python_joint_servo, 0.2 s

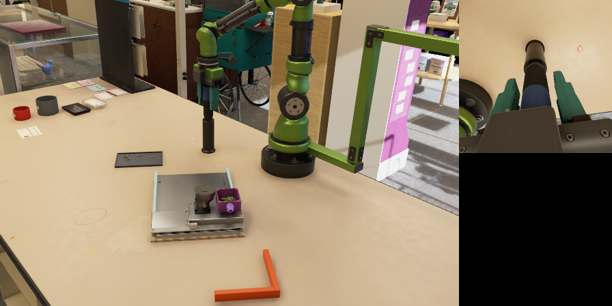R joints 42 -6 -21 127 -21 68 -80, 123 -248 169, 1 0 -100, 0 -100 0, 48. Camera 991 820 658, -60 -67 -44, -75 66 2
arm.servo_j([0.727, -0.101, -0.365, 2.222, -0.361, 1.186, -1.394])
arm.gripper.move(0.048)

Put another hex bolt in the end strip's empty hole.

arm.servo_j([0.726, -0.103, -0.365, 2.220, -0.363, 1.190, -1.394])
